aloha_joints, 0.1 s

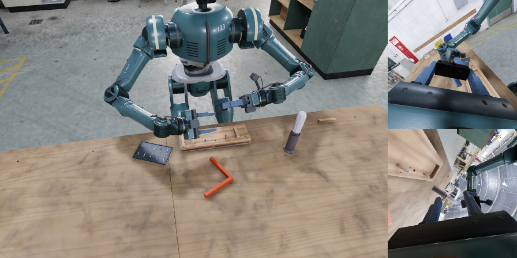R joints 47 40 -55 92 -48 65 148, 434 -38 142, -22 95 -22, -71 0 71, 52. L joints 47 43 -52 108 -54 44 -105, 430 8 213, 0 -99 -14, -73 10 -68, 73. Torso joints 323. Base. Camera 1138 -212 819, -70 10 -70, 16 99 -2
[0.813, 0.759, -0.907, 1.882, -0.944, 0.775, -1.832, 0.66, 0.813, 0.698, -0.952, 1.598, -0.838, 1.129, 2.576, 0.47, 0.323, 0.000, 0.000, 0.000]

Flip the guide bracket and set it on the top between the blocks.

[0.643, 0.703, -0.843, 1.805, -0.877, 0.803, -2.068, 0.57, 0.812, 0.698, -0.952, 1.598, -0.837, 1.129, 2.575, 0.47, 0.323, 0.000, 0.000, 0.000]
